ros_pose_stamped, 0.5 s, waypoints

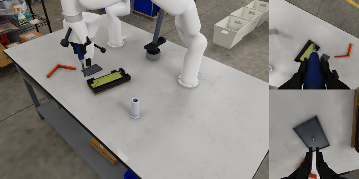R 415 -186 68, 11 -5 -99, 52 85 1, 9. L 558 -5 295, -1 -1 -100, 40 -91 1, 34. Camera 1011 800 818, -54 -52 -66, -70 72 0
right_pose: {position: {x: 0.4147, y: -0.1862, z: 0.0680}, orientation: {x: 0.271, y: 0.961, z: -0.011, w: 0.059}}
right_gripper: {position: 0.0088}
left_pose: {position: {x: 0.5582, y: -0.0053, z: 0.2953}, orientation: {x: 0.978, y: 0.207, z: -0.004, w: 0.004}}
left_gripper: {position: 0.0336}

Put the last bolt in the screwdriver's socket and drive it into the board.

right_pose: {position: {x: 0.4148, y: -0.1869, z: 0.0484}, orientation: {x: 0.233, y: 0.970, z: -0.015, w: 0.064}}
right_gripper: {position: 0.0094}
left_pose: {position: {x: 0.5582, y: -0.0053, z: 0.2962}, orientation: {x: 0.978, y: 0.206, z: -0.004, w: 0.004}}
left_gripper: {position: 0.0000}
